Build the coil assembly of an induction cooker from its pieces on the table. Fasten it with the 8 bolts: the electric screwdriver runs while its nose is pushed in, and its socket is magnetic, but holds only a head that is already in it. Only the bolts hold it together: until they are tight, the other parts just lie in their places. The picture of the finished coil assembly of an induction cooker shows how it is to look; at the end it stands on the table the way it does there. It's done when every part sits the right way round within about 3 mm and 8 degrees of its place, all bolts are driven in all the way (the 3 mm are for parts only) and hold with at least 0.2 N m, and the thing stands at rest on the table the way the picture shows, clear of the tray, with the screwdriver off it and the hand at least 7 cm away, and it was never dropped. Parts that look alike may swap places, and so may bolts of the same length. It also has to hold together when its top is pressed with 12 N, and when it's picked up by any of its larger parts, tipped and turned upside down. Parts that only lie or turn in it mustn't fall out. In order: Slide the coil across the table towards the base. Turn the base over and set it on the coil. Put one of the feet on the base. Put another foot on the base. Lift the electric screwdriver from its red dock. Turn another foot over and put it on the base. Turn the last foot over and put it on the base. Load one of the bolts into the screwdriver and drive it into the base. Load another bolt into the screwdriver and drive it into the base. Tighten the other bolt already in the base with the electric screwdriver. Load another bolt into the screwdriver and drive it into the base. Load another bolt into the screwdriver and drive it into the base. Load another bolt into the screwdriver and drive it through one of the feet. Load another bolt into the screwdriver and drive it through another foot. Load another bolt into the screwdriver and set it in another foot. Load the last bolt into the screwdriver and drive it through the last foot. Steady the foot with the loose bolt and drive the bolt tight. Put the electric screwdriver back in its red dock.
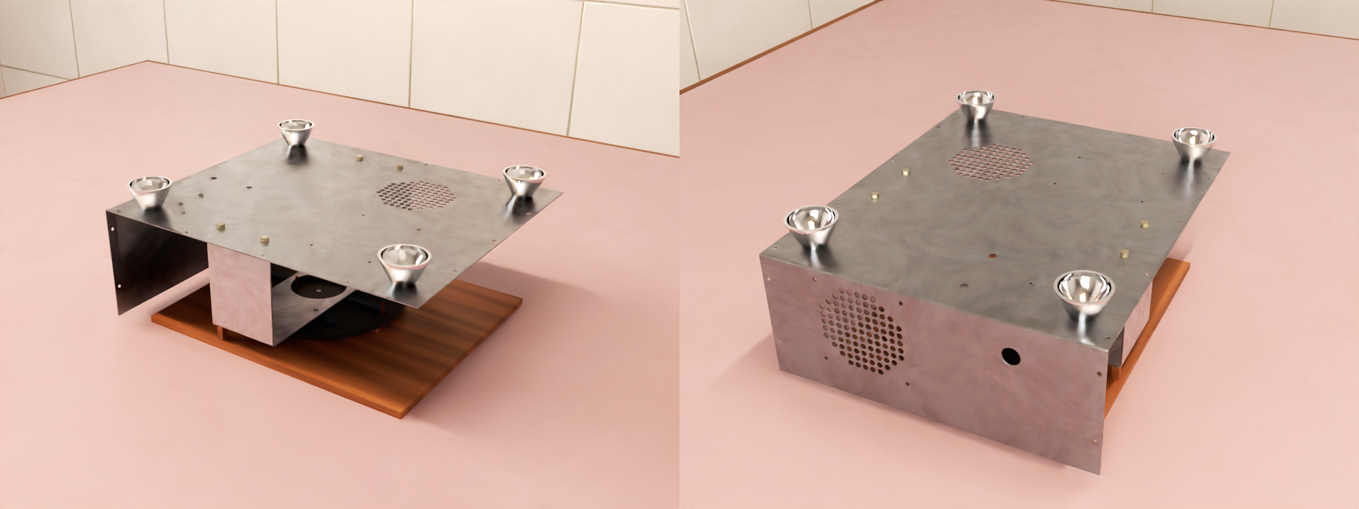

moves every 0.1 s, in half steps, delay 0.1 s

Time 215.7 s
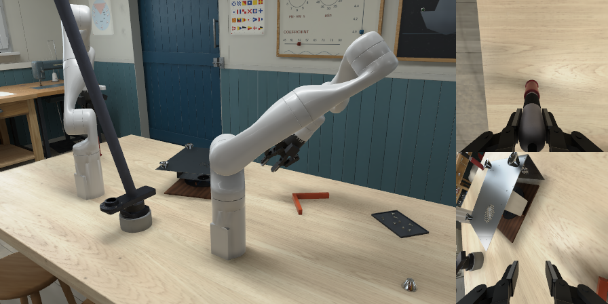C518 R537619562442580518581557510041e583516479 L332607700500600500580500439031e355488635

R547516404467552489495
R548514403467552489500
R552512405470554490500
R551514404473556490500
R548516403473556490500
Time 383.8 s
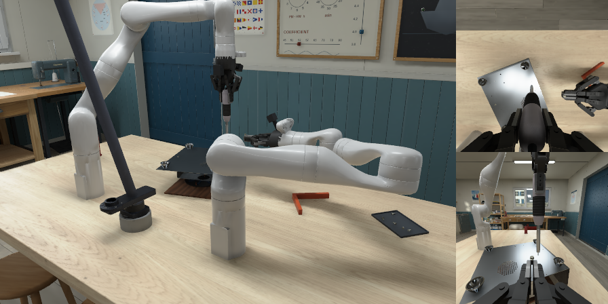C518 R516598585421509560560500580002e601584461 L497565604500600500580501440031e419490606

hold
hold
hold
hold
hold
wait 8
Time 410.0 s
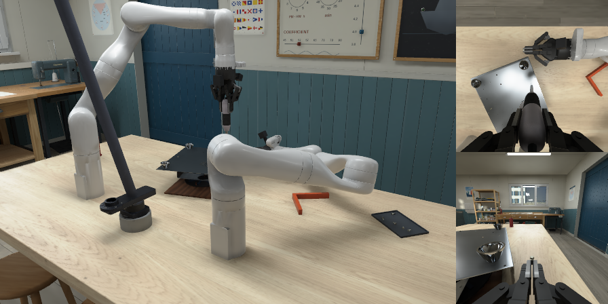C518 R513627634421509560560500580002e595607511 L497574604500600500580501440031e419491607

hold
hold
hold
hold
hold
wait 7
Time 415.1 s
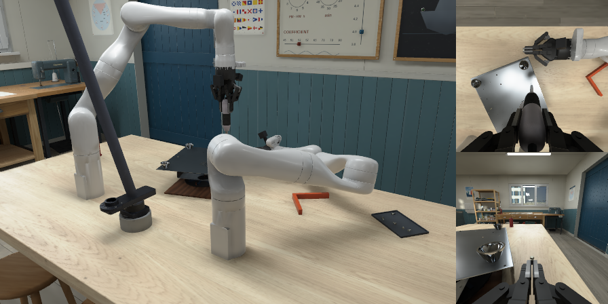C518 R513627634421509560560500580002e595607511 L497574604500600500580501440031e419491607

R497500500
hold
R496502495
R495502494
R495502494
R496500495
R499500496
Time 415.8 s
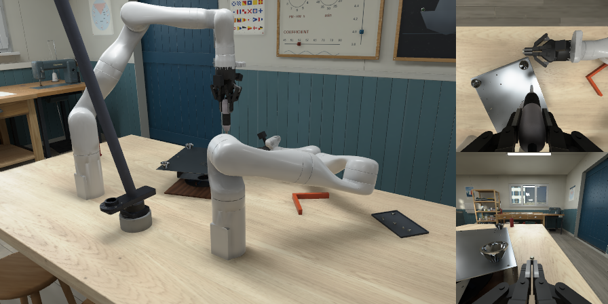C518 R512627633421509560560500580002e596607510 L497574604500600500580501440031e419491607

R496500495
R496500495
R496500495
R496498498
hold
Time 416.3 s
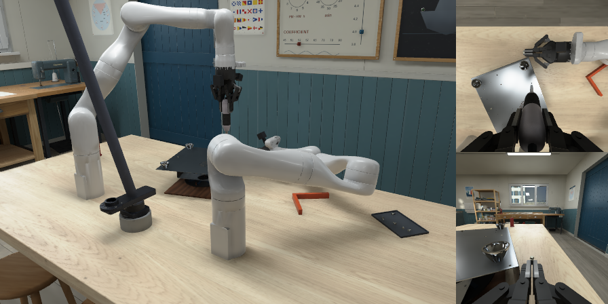C518 R512627632421509560561500580002e596607509 L497574604500600500580501440031e419491607

hold
hold
hold
hold
hold
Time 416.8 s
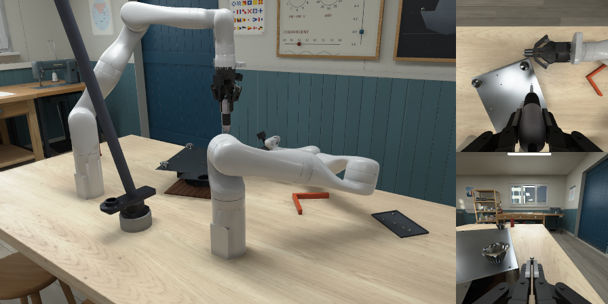C518 R511627632421509560560500580002e596607509 L497574604500600500580501440031e419491607

hold
hold
hold
hold
hold
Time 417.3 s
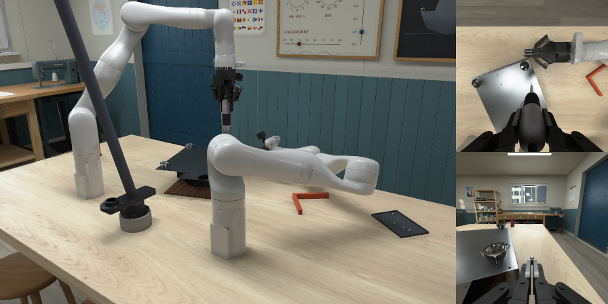C518 R511627632421509560560500580002e596607509 L497574604500600500580501440031e419491607

hold
hold
hold
hold
hold
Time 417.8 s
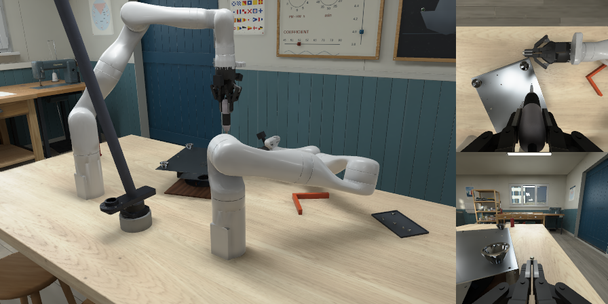C518 R511627632421509560560500580002e596607509 L497574604500600500580501440031e419491607

hold
hold
hold
hold
hold
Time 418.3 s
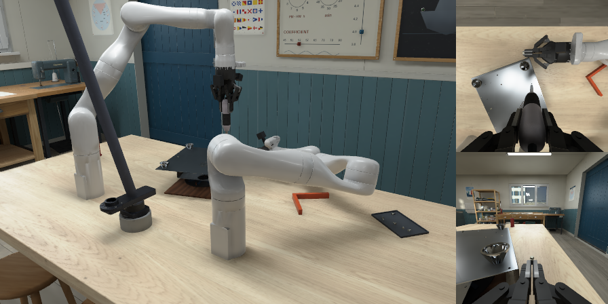C518 R511627632421509560560500580002e596607509 L497574604500600500580501440031e419491607

hold
hold
hold
hold
hold
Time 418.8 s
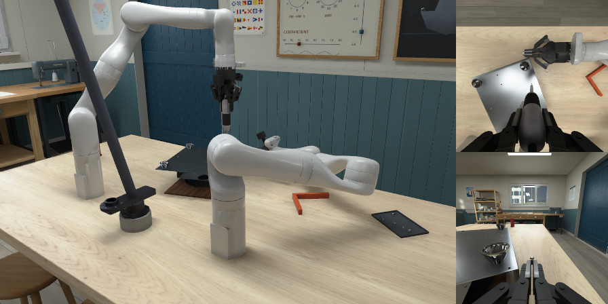C518 R511627632421509560560500580002e596607509 L497574604500600500580501440031e419491607

hold
hold
hold
hold
hold
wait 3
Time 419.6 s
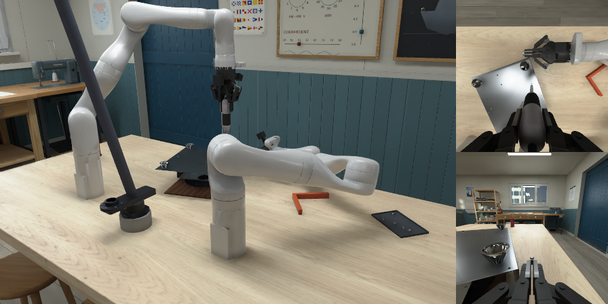C518 R511627632421509560560500580002e596607509 L497574604500600500580501440031e419491607

hold
hold
hold
hold
hold
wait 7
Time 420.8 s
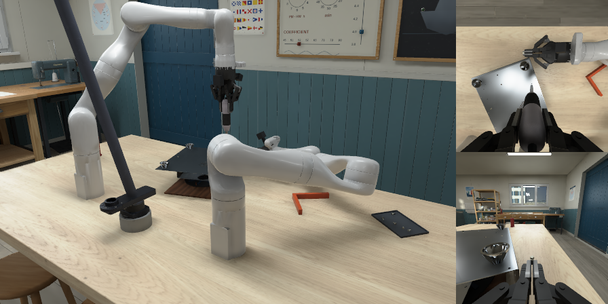C518 R511627632421509560560500580002e596607509 L497574604500600500580501440031e419491607

hold
hold
hold
hold
hold
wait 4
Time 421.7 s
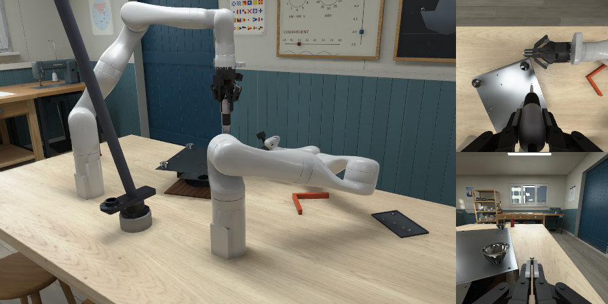C518 R511627632421509560560500580002e596607509 L497574604500600500580501440031e419491607

hold
hold
hold
hold
hold
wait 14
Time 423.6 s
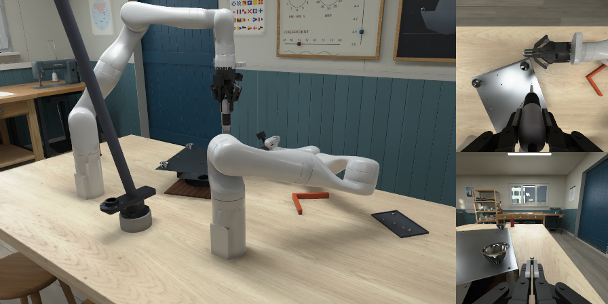C518 R511627632421509560560500580002e596607509 L497574604500600500580501440031e419491607

hold
hold
hold
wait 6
L500502500
L500506500
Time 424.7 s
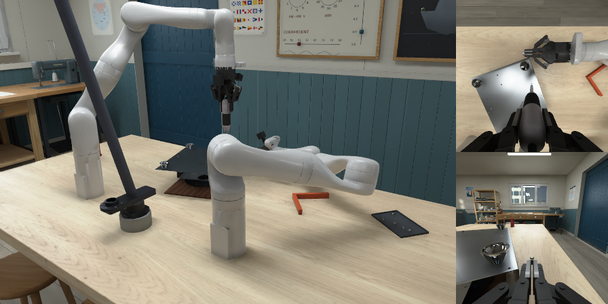C518 R511627632421509560560500580002e596607509 L497574604500600500580500440031e419491607

L501512502
L502514503
L501512502
L500508500
L500504500
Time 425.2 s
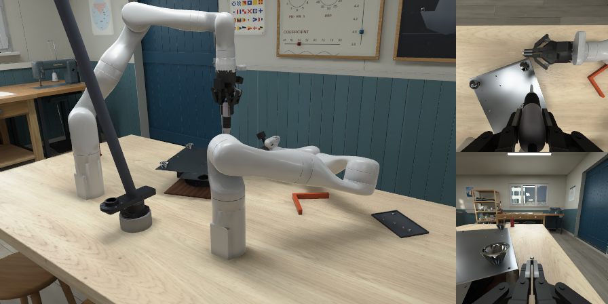C518 R511627632421509560560500580002e596607509 L497578604500600500580501440031e419491608

L500502503
L498500501
L496500498
hold
L502498496
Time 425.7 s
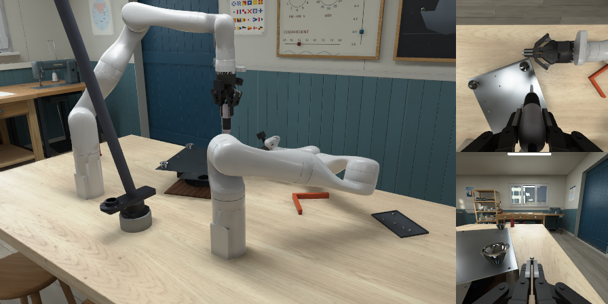C518 R511627632421509560560500580002e596607509 L497579604500600501580501440031e419491608

L504498499
L504500502
L501500504
L498500504
L496500501
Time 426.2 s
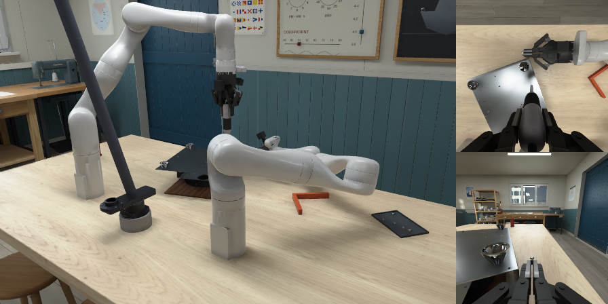C518 R511627632421509560560500580002e596607509 L497579604500600500580501440031e419491608

hold
L500500497
L503500498
L503500498
L503500500
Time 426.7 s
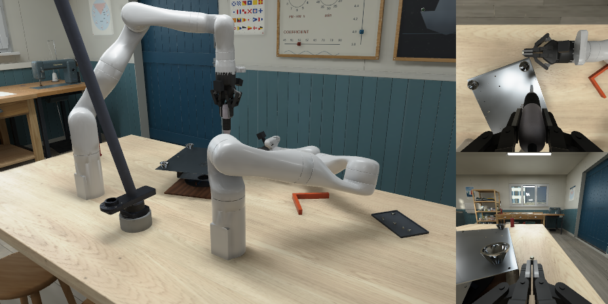C518 R511627632421509560560500580002e596607509 L497579604500600501580501440031e419491608

L502500503
L500500503
L498500501
L499500498
L502500496
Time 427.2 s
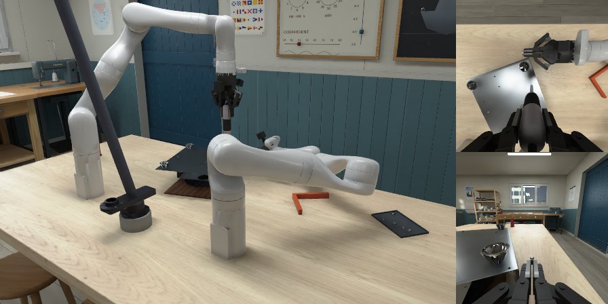C518 R511627632421509560560500580002e596607509 L497580604500600500580500440031e419491608

L503498498
L502498499
L500498500499500498500
hold
L500498500
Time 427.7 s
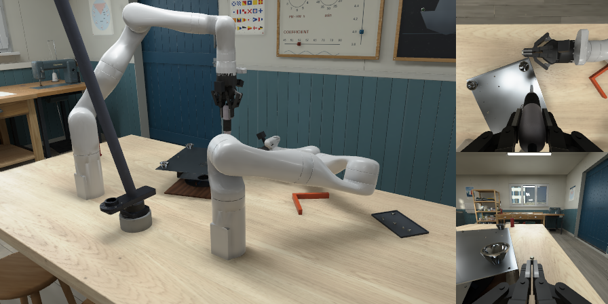C518 R511627632421509560560500580002e596607509 L497580604499600501580501440031e420491608

hold
hold
hold
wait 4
L500498500499500498500
hold
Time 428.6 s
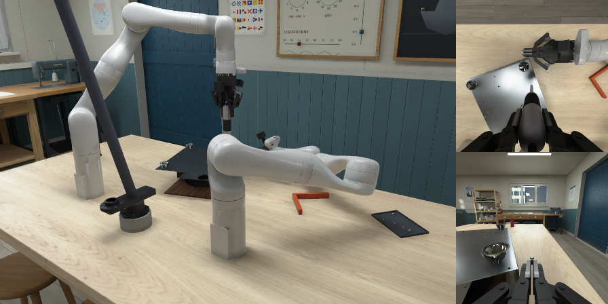C518 R511627632421509560560500580002e596607509 L497580604500600500580500440031e419491608

hold
hold
hold
hold
hold
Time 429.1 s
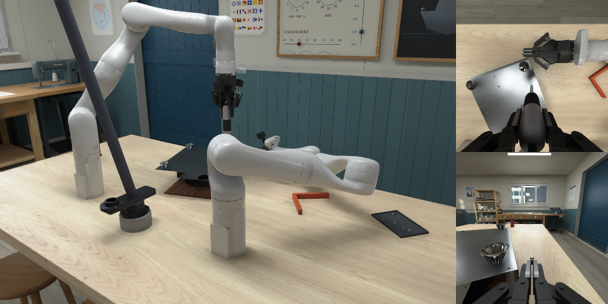C518 R511627632421509560560500580002e596607509 L497580604500600500580500440031e419491608

hold
hold
hold
hold
hold
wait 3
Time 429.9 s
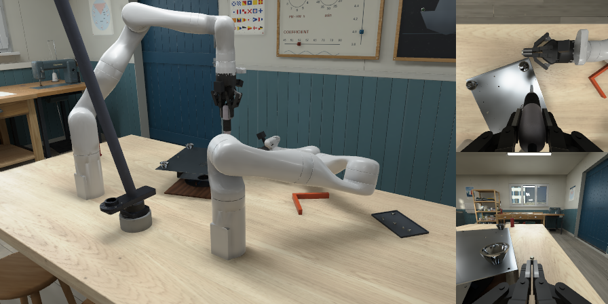C518 R511627632421509560560500580002e596607509 L497580604500600500580500440031e419491608

hold
hold
hold
hold
hold
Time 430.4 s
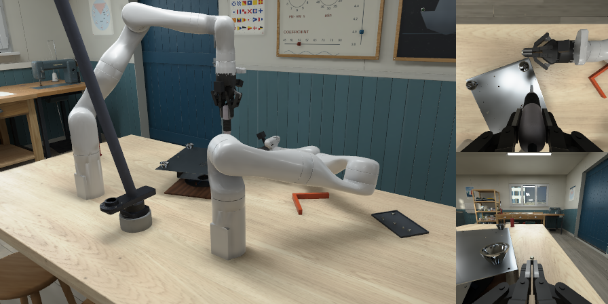C518 R511627632421509560560500580002e596607509 L497580604500600500580500440031e419491608

hold
hold
hold
hold
hold
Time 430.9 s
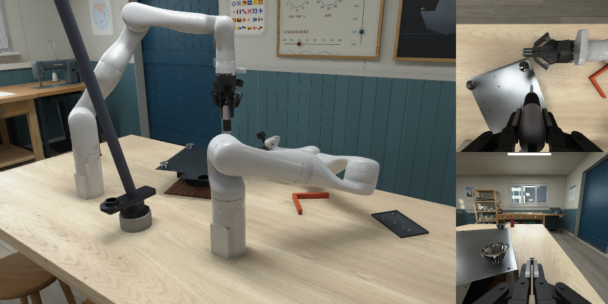C518 R511627632421509560560500580002e596607509 L497580604500600500580500440031e419491608

hold
hold
hold
hold
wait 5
L501498502
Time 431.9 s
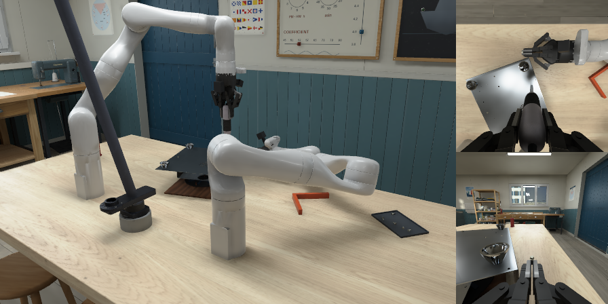C518 R511627632421509560560500580002e596607509 L497580604500600500580500440031e419491608

L500498500
L499498498
hold
L502498496
L503500498
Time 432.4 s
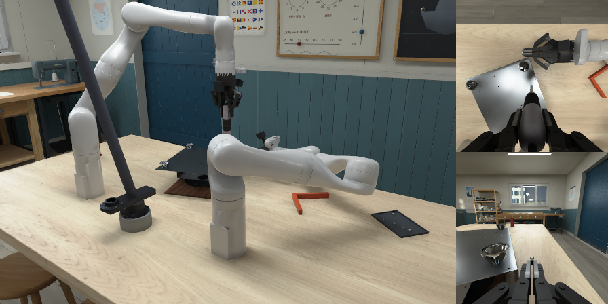C518 R511627632421509560560500580002e596607509 L497580604500600500580500440031e419491608

L503500500
L501500504
L499498506
L498498501
L497498500
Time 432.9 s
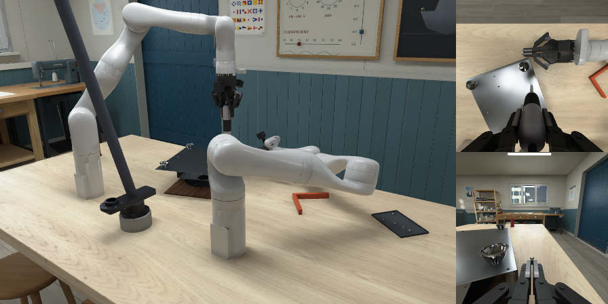C518 R511627632421509560560500580002e596607509 L497580604500600500580500440031e419491608

L499498498
L502498499
hold
L501500502
hold
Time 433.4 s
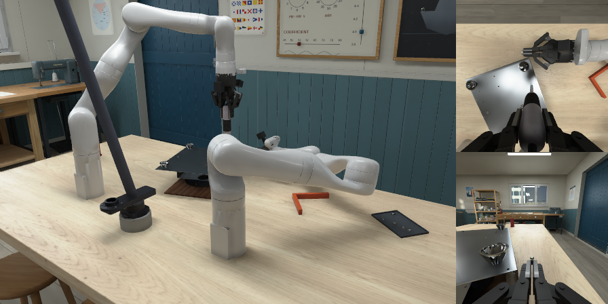C518 R511627632421509560560500580002e596607509 L497580604500600500580500439031e419491608

L500500503
hold
L499498498502500499500
L500498497
hold
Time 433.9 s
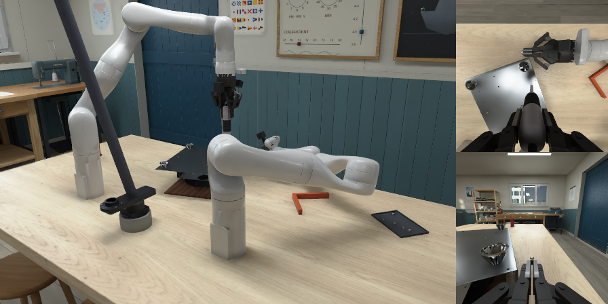C518 R511627632421509560560500580002e596607509 L497580604500600500580500439031e419491608

L503500500
L504500502
L502500503
L500500503
L498500501
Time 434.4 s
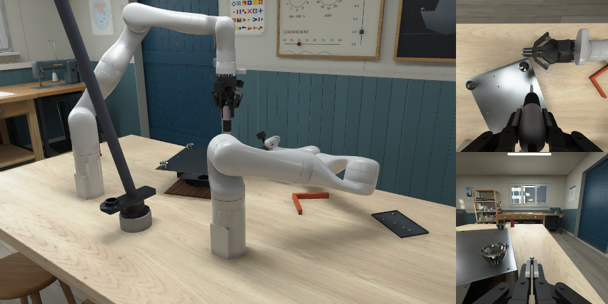C518 R511627632421509560560500580002e596607509 L497581604500600500580500439031e420491608

L497500500
L500500497
hold
hold
L503500500
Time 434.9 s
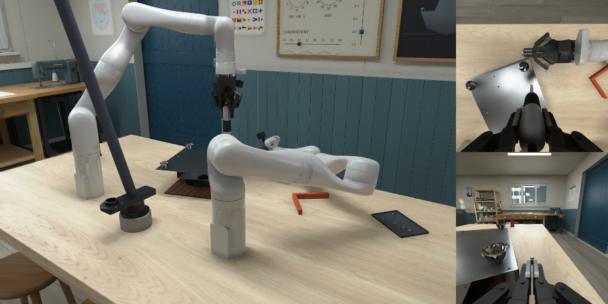C518 R511627632421509560560500580002e596607509 L497581604500600501580501440031e419491608

L501500502
L500500500
hold
hold
hold
hold
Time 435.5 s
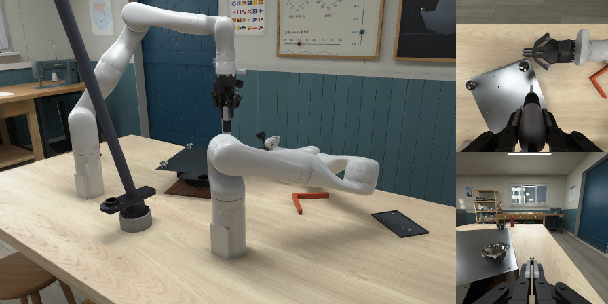C518 R511627632421509560560500580002e596607509 L497581604500600501580500439031e419491608

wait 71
L500506500
L500508500
L500510500
L500510500
hold
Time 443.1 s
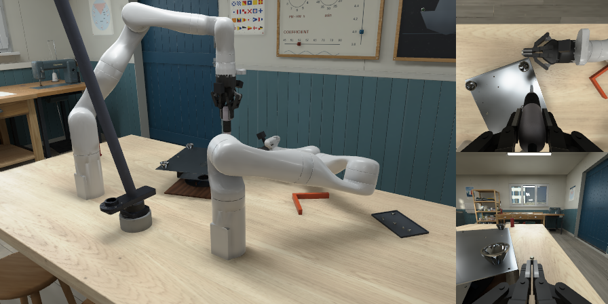C518 R511627632421509560560500580002e596607509 L497581604500600501580500439031e419491608

hold
hold
hold
hold
L500510500
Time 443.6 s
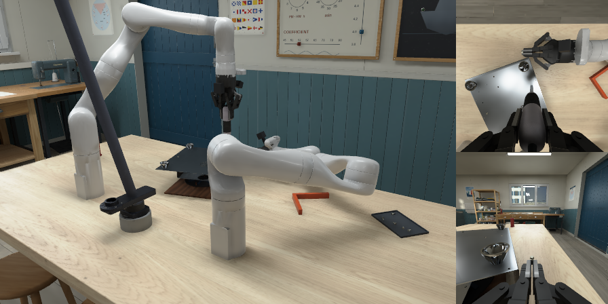C518 R511627632421509560560500580002e596607509 L497581604500600501580500439031e419491608

hold
hold
hold
hold
hold
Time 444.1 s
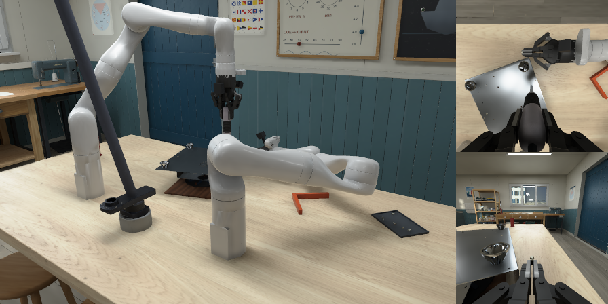C518 R511627632421509560560500580002e596607509 L497581604500600501580500440031e419491608

hold
hold
hold
hold
hold
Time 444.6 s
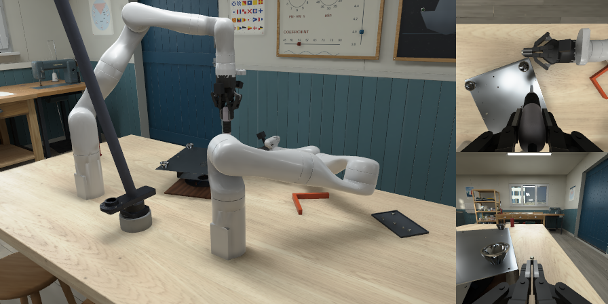C518 R511627632421509560560500580002e596607509 L497581604500600501580500440031e419491608

L500508500
hold
hold
L501508502
hold
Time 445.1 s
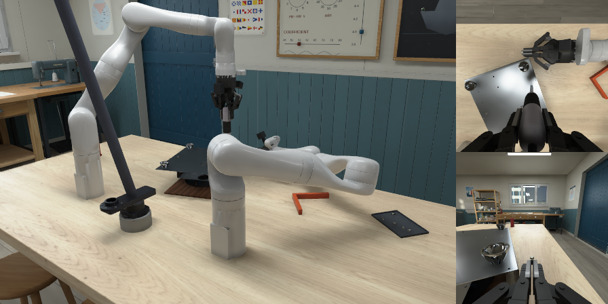C518 R511627632421509560560500580002e596607509 L497582604500600501580500439031e419491608

hold
hold
hold
hold
hold
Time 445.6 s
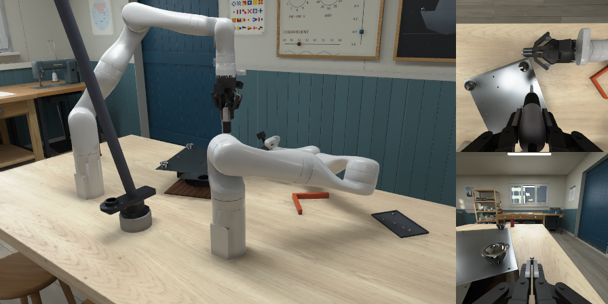C518 R511627632421509560560500580002e596607509 L497582604500600500580500439031e419491608

L500508500
hold
hold
hold
hold
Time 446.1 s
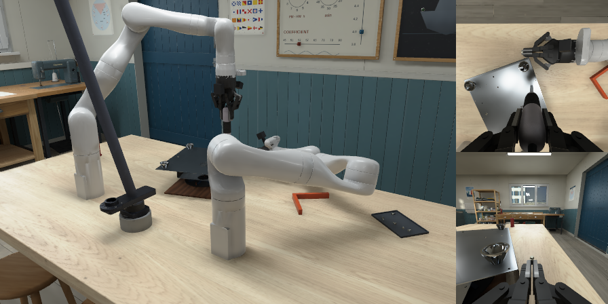C518 R511627632421509560560500580002e596607509 L497582604500600501580500439031e419491608

hold
hold
hold
hold
L500508500
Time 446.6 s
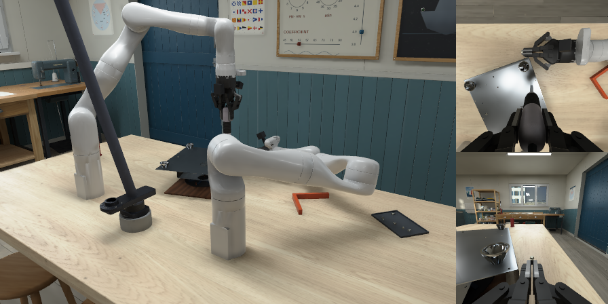C518 R511627632421509560560500580002e596607509 L497582604500600501580500439031e419491608

hold
hold
hold
hold
hold
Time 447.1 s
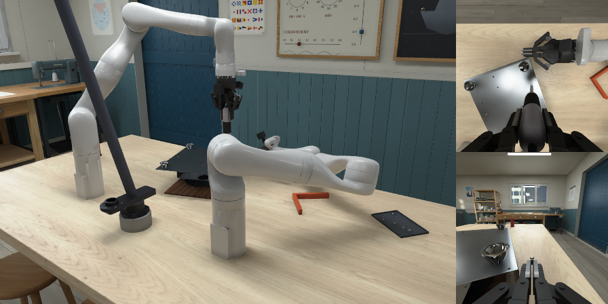C518 R511627632421509560560500580002e596607509 L497582604500600501580500439031e419491608

hold
hold
hold
hold
hold
